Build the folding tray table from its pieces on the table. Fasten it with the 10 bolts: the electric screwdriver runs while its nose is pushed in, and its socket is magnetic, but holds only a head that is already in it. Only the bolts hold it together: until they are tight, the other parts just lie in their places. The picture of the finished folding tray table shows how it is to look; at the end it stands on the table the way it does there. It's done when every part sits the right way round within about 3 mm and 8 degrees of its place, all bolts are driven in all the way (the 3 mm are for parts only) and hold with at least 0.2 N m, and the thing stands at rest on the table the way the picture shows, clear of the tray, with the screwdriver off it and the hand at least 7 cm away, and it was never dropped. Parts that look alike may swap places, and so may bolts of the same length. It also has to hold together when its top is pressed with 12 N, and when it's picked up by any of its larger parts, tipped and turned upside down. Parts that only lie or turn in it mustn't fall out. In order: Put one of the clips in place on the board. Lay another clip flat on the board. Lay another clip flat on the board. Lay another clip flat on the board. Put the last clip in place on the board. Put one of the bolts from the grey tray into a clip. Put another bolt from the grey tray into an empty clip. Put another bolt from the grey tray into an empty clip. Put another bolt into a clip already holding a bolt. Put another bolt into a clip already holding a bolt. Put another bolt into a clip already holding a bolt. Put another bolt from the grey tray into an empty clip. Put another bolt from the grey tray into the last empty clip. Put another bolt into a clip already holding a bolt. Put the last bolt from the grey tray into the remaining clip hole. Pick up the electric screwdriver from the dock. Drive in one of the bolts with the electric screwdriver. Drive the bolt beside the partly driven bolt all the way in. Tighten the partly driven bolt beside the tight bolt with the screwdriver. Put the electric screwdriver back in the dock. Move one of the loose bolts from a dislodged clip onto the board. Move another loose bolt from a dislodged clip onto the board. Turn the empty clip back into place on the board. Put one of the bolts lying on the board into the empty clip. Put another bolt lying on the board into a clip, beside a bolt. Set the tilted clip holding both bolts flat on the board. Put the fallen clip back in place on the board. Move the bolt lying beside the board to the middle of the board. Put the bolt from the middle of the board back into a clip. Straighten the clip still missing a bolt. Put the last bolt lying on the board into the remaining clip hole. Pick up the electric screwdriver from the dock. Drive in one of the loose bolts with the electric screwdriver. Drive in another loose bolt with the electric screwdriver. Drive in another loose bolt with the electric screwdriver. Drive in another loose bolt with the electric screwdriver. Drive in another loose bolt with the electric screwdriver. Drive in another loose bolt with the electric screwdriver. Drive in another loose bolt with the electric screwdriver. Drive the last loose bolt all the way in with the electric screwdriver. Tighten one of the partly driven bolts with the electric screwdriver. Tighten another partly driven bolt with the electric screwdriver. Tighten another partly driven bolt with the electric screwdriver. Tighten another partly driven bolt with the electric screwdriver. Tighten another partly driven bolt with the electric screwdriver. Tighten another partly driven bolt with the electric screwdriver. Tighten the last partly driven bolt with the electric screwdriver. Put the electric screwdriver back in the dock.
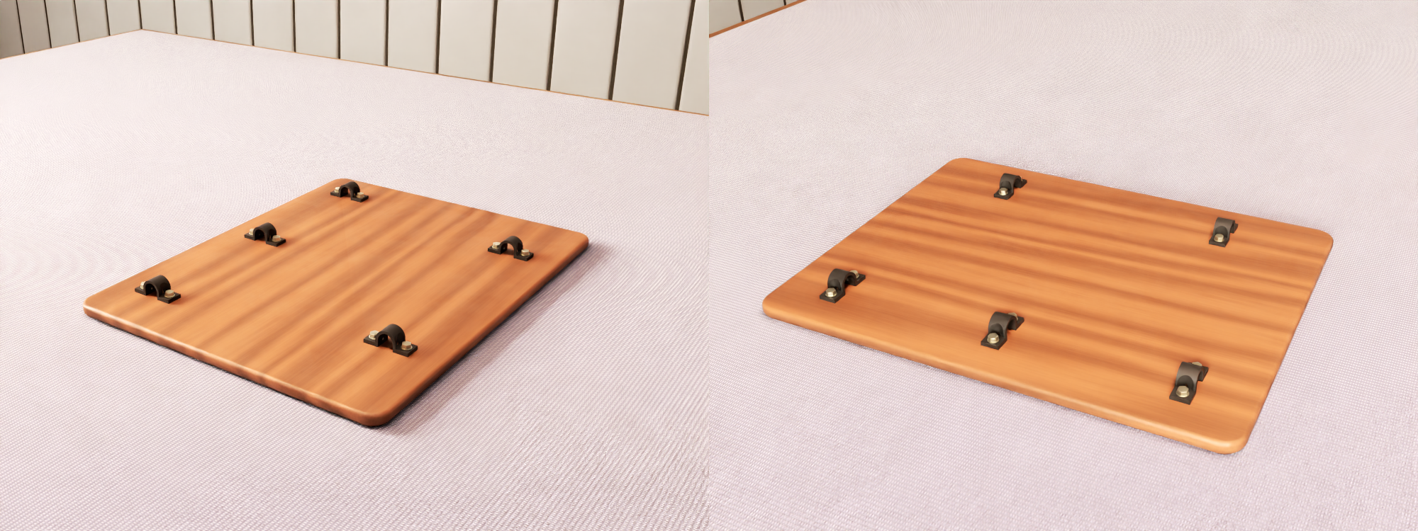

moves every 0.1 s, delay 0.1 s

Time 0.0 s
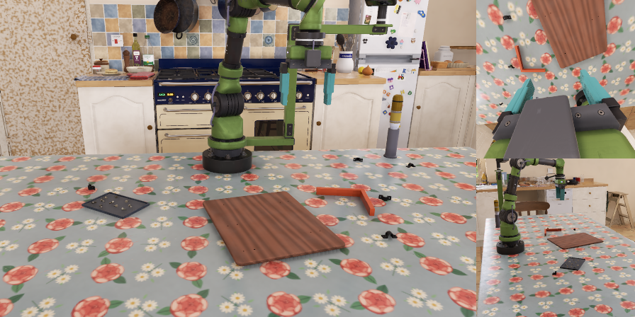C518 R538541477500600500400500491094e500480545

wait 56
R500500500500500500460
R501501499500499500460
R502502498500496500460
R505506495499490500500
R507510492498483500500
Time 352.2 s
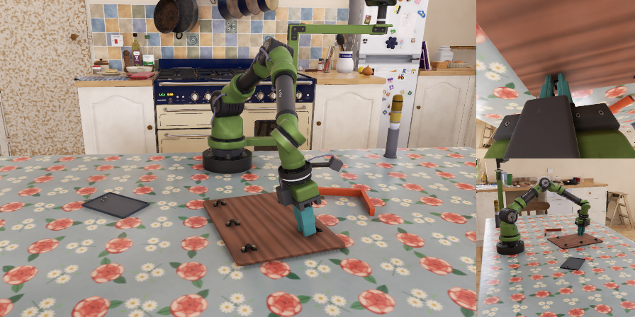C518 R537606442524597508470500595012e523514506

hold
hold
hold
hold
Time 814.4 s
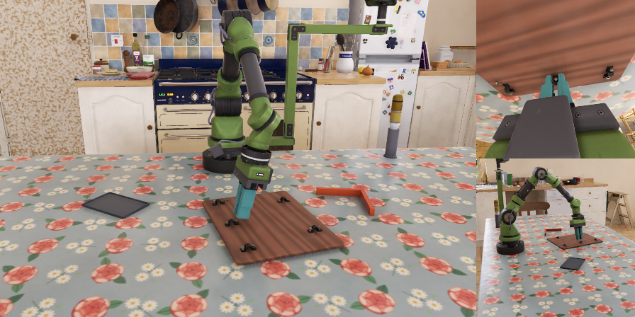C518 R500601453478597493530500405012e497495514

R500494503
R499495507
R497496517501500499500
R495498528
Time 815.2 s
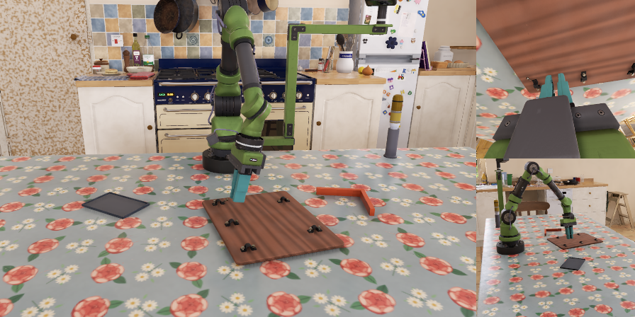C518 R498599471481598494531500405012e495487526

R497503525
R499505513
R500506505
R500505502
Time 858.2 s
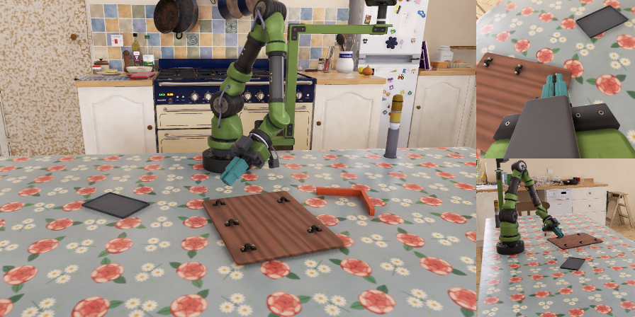C518 R490593483439562450433494574006e521487543

R501501499524480510500
R502502499529475511500
R502502498530472512500
R502502498530470511500
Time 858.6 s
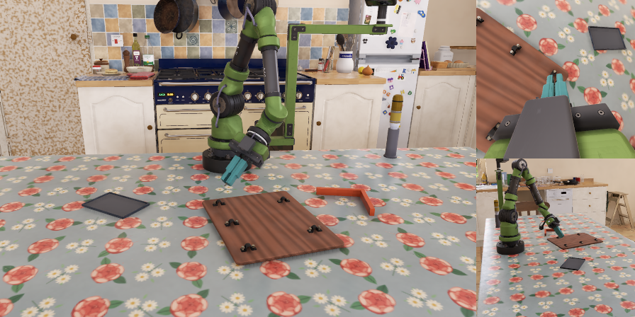C518 R491593483445572457417458536006e512483543

R502502499530468510500
R503501499530467509500
R502501499529466509500
R502502499527465508500
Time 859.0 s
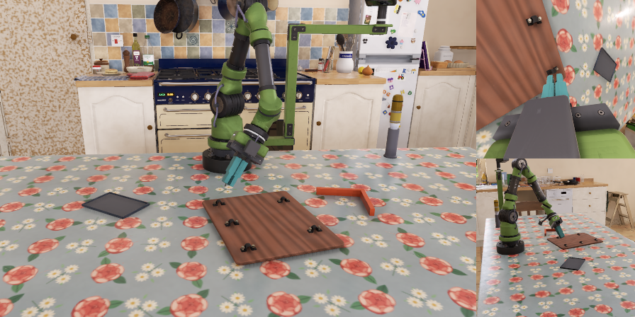C518 R492594482453582467421445474006e506482543

R502502499526464507500
R502501499526463506500
R503501499525463504500
R503501499524462503500
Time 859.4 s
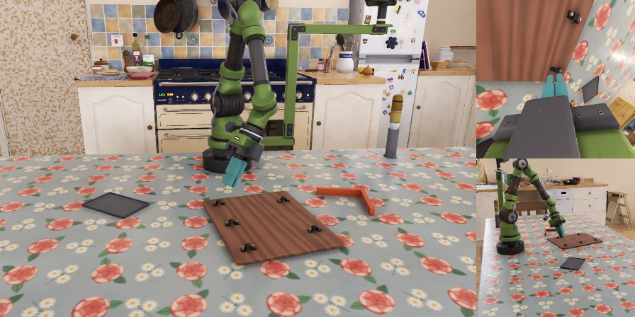C518 R493594482462590477454460421006e502482541

R502501499523461502500
R501501499521462501500
R502501499519463500500
R502501499515468499500
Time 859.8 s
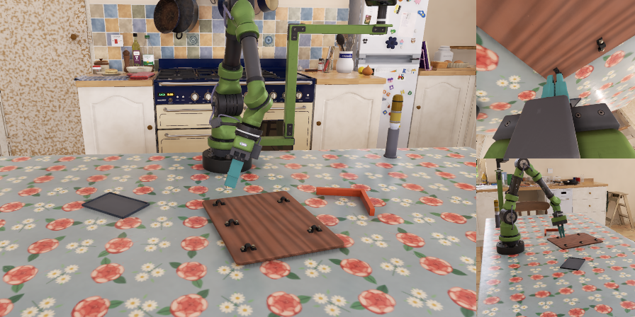C518 R494595481471595487505488401006e498482538

R501501499511476499500
R501506500507485499500
R501514501504492500500
R501516500
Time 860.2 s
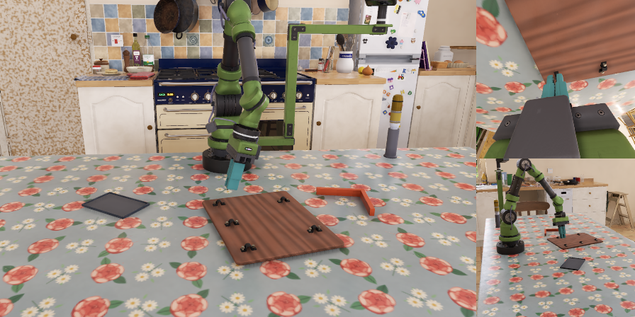C518 R494598481475597492529500404006e497483535

R500512500500499500500
R500507500
hold
hold
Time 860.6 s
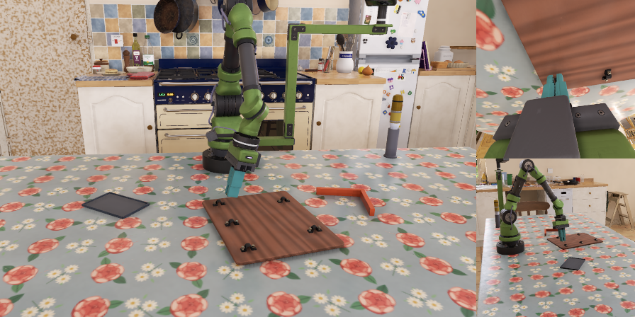C518 R494601481475597492530500405006e498484532

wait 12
R499501499
R497502498
R495503498
R495503499
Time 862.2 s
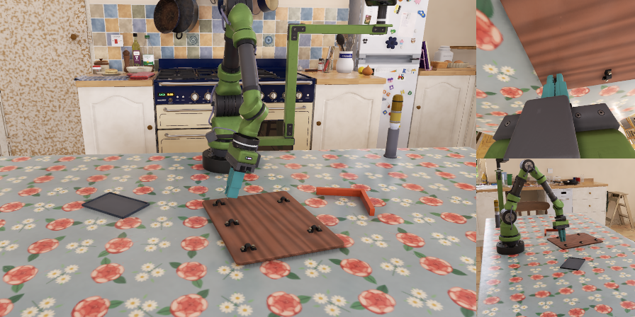C518 R494602481475597492530500405006e498484532

R496504499
R496504498
R497504498
R498503499
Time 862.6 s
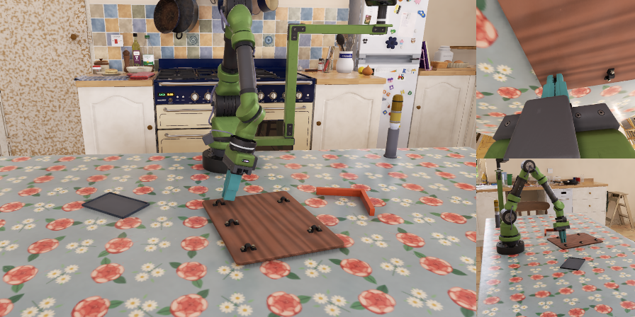C518 R492603480475597492530500405006e497485530

R499502500
R499502500
R500502500
R500502500
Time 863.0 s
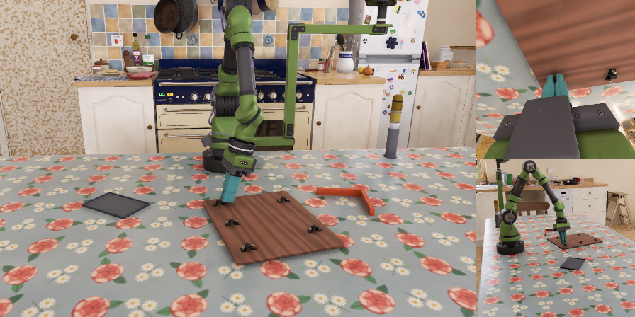C518 R491605480475597492530500405006e498486529

R500502500
R500502500
R500502500
R500502500
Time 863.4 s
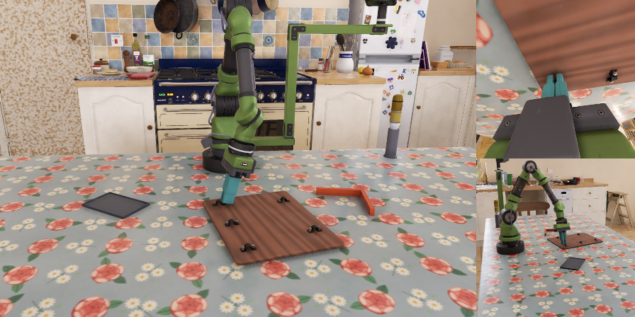C518 R491605480475597492530500405006e498486529

R500502500
hold
R500500500
hold
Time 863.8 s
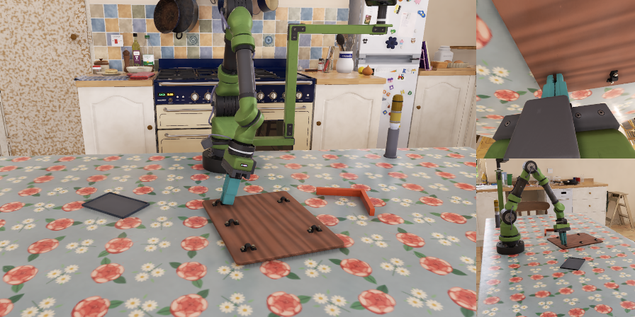C518 R491606480475597492530500405006e498486528

hold
hold
hold
hold
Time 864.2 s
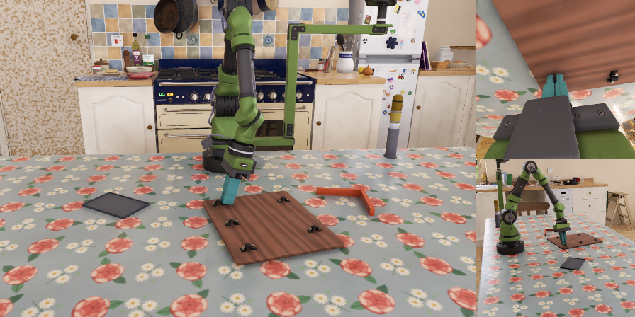C518 R491606480475597492530500405006e498486528

hold
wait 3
R500500501500500500514
R500500501500500500506
R500500500
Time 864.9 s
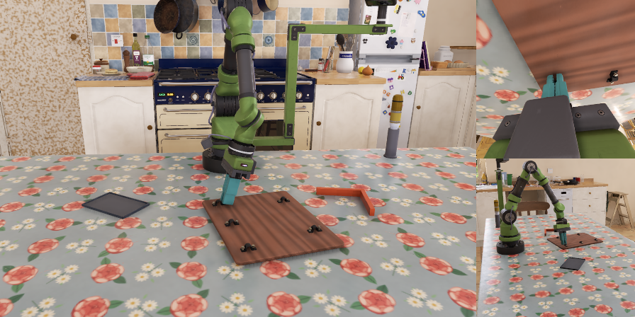C518 R491606480475597492530500405006e498486528

hold
hold
hold
hold
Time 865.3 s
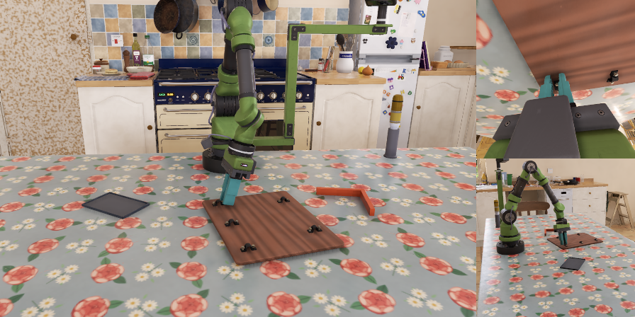C518 R491606480475597492530500405012e498486528

hold
hold
hold
hold
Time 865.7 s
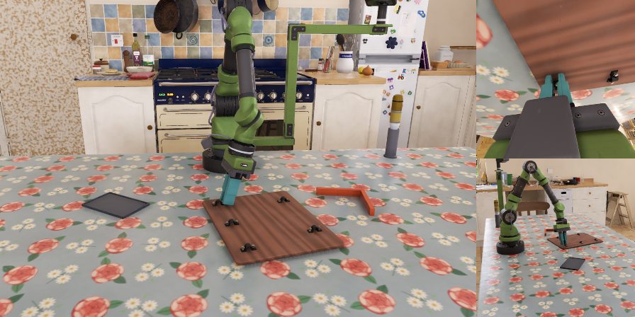C518 R491606480475597492530500405012e498486528

hold
hold
hold
hold
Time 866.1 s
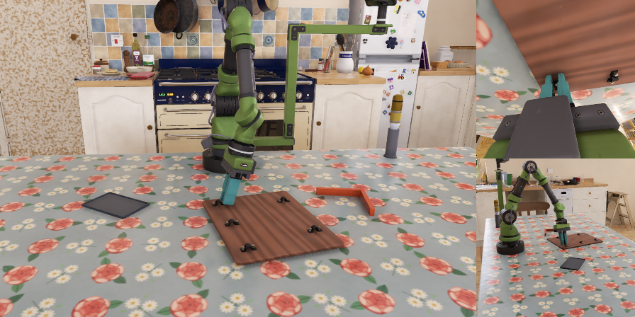C518 R491606480475597492530500405012e498486528

hold
hold
hold
hold
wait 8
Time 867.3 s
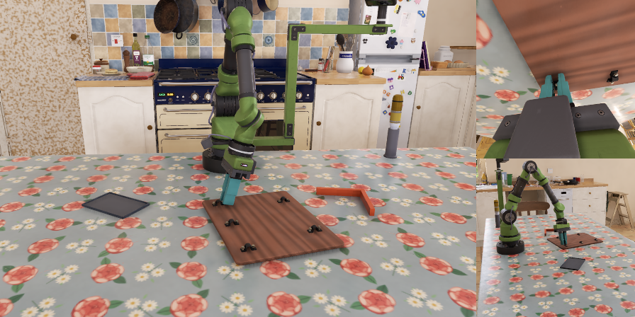C518 R491606480475597492530500405012e498486528

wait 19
R500498500
R500495500
R500490500
R500487500
R500484500
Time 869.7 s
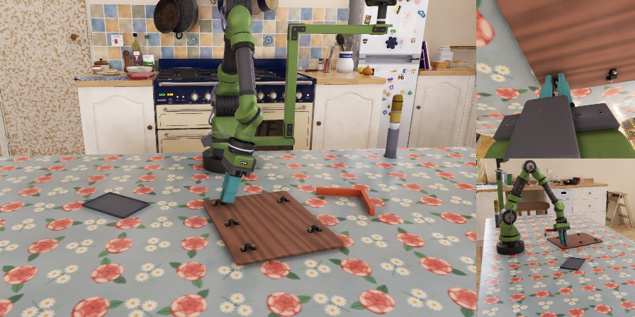C518 R491603480475597492530500405012e497485531

R500483500500500500540
R502488499500500500540
R504494500500500500540
R512497501499499498540
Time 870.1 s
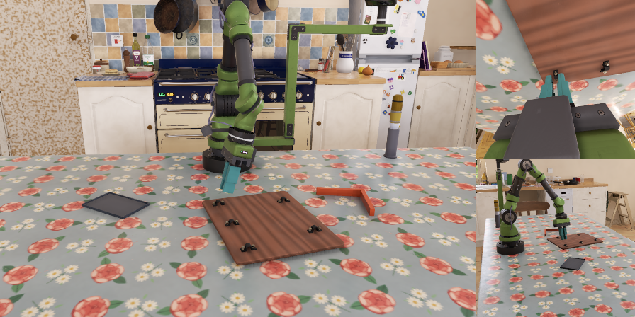C518 R491597480475597492530499405012e496483535

R521495502498497497540
R533492503497496495527
R543489504496495494500
R550489507496495493500
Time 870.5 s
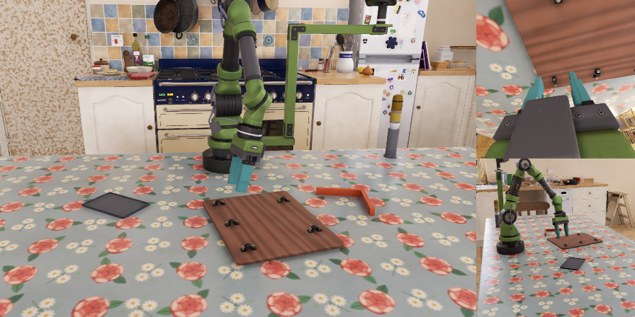C518 R502594481481597487534494406052e497481540

R553488510497495492500
R553488512498495491500
R552489512498494491500
R552489513499494491500
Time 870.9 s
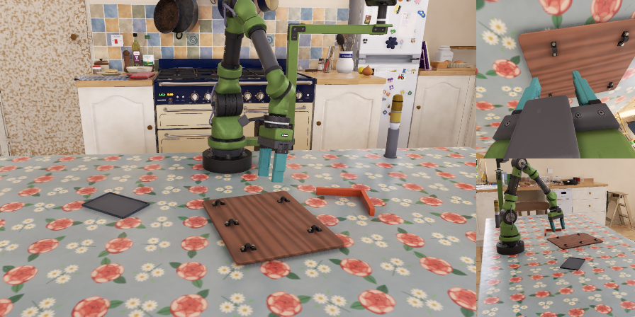C518 R525589485493598482540486409066e499480545

R552488515500495491500
R551487518502495491500
R550487520502495491500
R550488523502495492500
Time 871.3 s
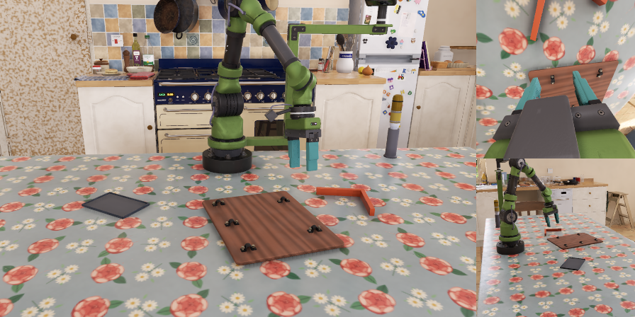C518 R547584491507598482545481413066e501480546

R549489525503495492500
R548490527504495493500
R546490528504495493500
R545489531505495494500
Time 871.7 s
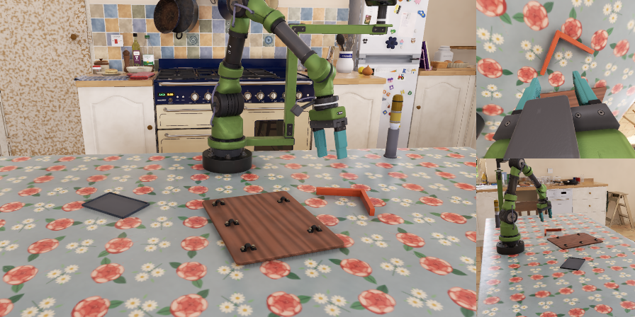C518 R568579502519597487549479415066e504480546

R544488534505495494500
R542489535505495494500
R540490535505496495500
R539490537506496496500
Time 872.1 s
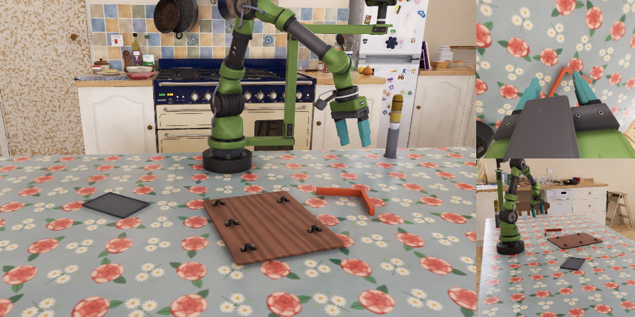C518 R586575516528596495553481417066e509482545

R538491539506495496500
R537491540506495496500
R536491542506496497500
R534490543506496497500
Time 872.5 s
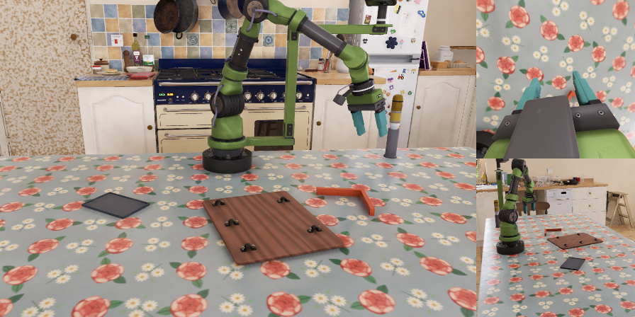C518 R603570532533594506558485420066e516484543

R532489544506496498500
R530490545506496498500
R528491546506496498500
R525491548506496499500
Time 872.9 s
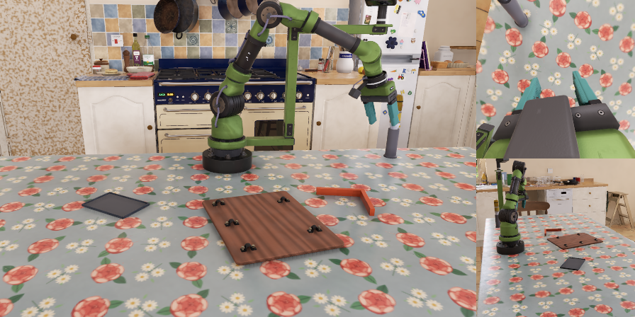C518 R617566551535593516562490422066e524488544

R523491549506496499500
R521492548506496499500e521513499
R520493545506497500500e522517493
R516494537505497500500e519516494
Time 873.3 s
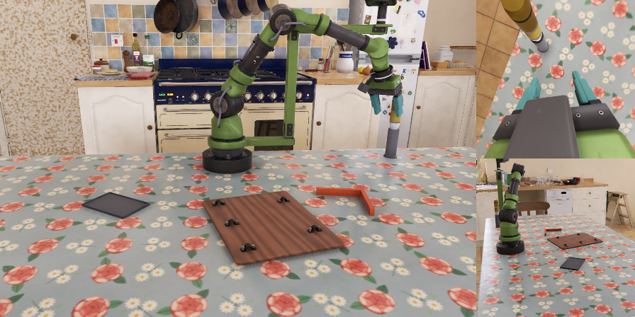C518 R627563571534591525566496425066e533494544

R511495530504498500500e515512497
R506497519
R503499510501499500500e505505497
hold
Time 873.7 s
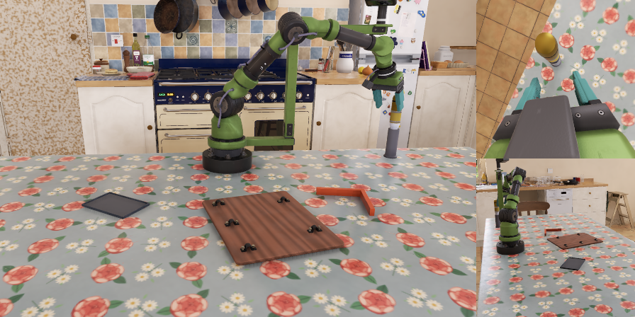C518 R631561582533589530568500426066e538497543

R501500500
hold
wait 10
R501500501
R506504507
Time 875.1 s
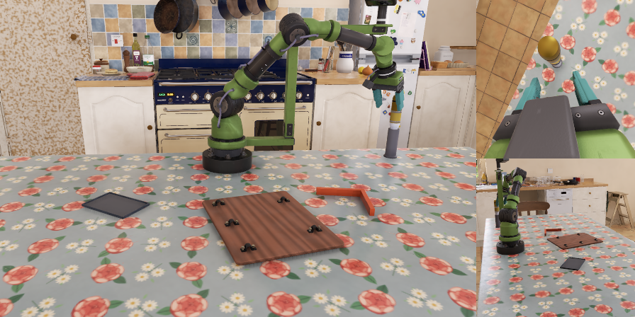C518 R631561583533589531568500427066e539498543

R513509514e516514502
R518513518
R519513518e522522504
R517512518
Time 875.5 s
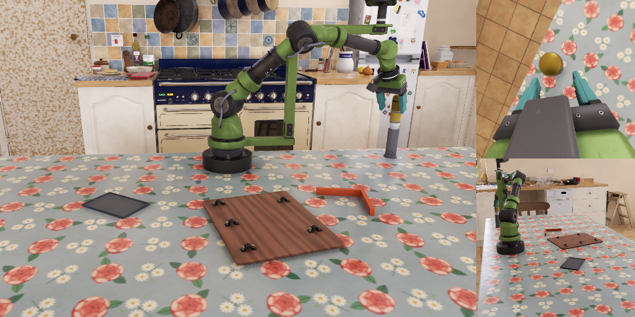C518 R637565589533589531568500427066e544503544

R516510515e517521503
R512508511e514519500
R509505506e510516497
R504502504
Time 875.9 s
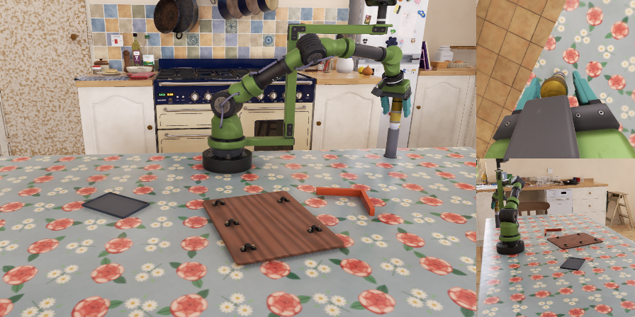C518 R643569594533589531568500427066e552512546

hold
hold
R500500500
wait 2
R500500500500500500460
R500500500500500500460
R500500500500500500460
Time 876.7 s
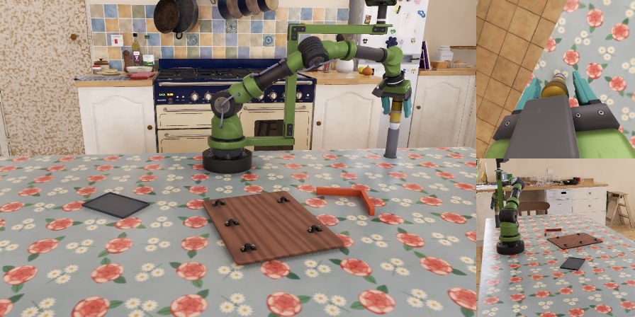C518 R644569595533589531568500427066e554514546

hold
R500500500500500500460
R500500500500500500460
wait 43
R500498500
R500496500
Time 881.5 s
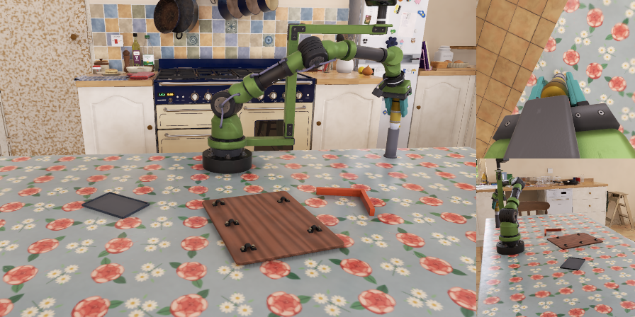C518 R644569595533589531568500427041e554514546

R500492500501500499500
R500487499e498500495
R498484496503500498500
R496484492506500496500
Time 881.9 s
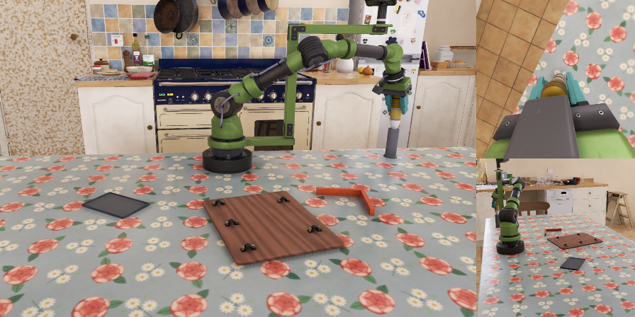C518 R644566594534589532568500427041e553514545

R494481490509500494500
R493478490510500494500
R492475489510500494500
R491474487509500494500
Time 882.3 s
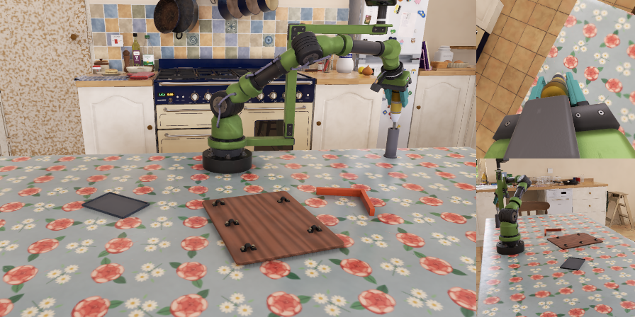C518 R641557590542579544568504427041e545510533

R490472486509500494500
R488470486508500494500
R488470486507500495500
R490472487506500496500
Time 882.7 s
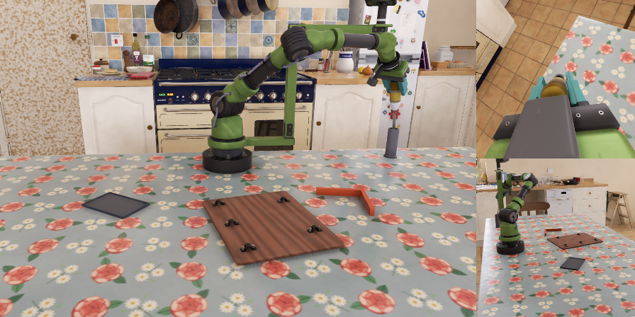C518 R636546585548571552568506427041e538508525

R494481489
R497493491501502501500
R500499485501506504500e497499498
R502501475501511507500
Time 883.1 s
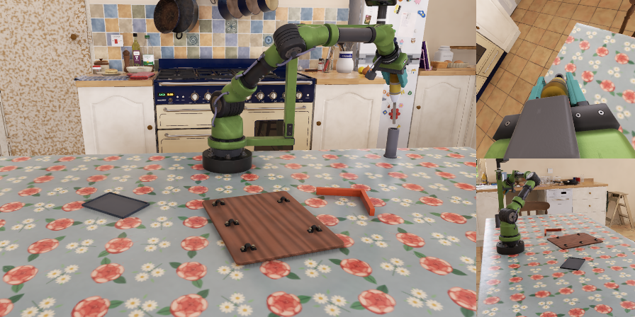C518 R634540579550568553566510425041e532506521

R502502462501517510500
R501503452501522513500
R498502445501526514500
R494501442501529514500
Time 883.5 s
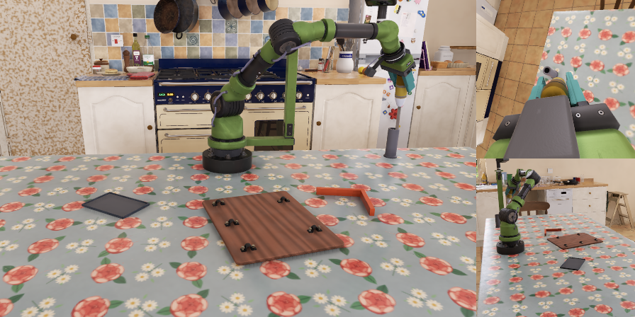C518 R634541560551577539538520410041e528501522

R491500441502530514500e488489504
R489500442503530514500
R487500443502531513500
R485499444502531512500
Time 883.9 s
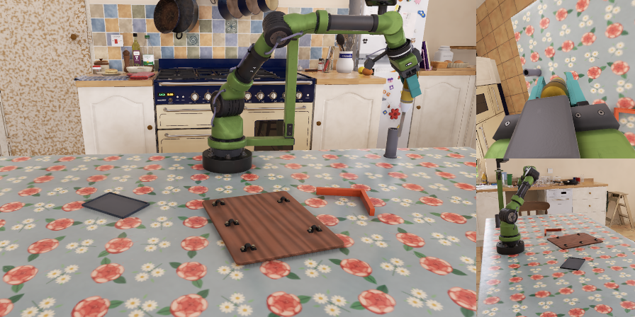C518 R630542538549585522496527404041e524498523

R483499445502532511500
R480500446502532511500
R477501448501533510500
R474502447501533510500
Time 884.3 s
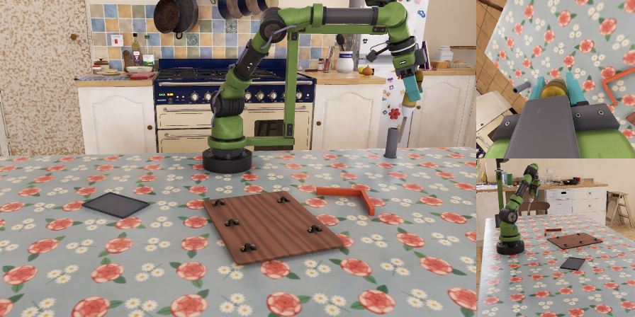C518 R620542512538592501443525422041e522495527

R471501448501533509500e498500498
R468501450501533509500
R466501451501534508500
R465499453500534508500
